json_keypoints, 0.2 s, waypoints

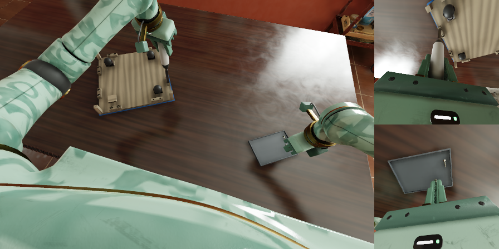R 396 -261 800, 6 1 -100, 60 -80 3, 3. L 561 227 941, 31 -5 -95, 17 99 0, 30. Base. Camera 139 18 1320, 42 13 -90, 29 -96 0
{"right": {"points": [389.6, -262.2, 919.6, 389.7, -251.9, 799.5, 403.2, -270.0, 800.0]}, "left": {"points": [524.2, 233.6, 1054.7, 565.4, 251.8, 940.8, 557.1, 202.9, 940.8]}, "base": [0.0, 0.0, 0.000]}

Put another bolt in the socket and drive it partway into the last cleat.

{"right": {"points": [373.7, -232.3, 930.0, 400.3, -218.1, 813.2, 413.4, -239.7, 816.3]}, "left": {"points": [520.3, 221.4, 1078.2, 559.2, 224.7, 964.3, 555.8, 204.9, 964.3]}}
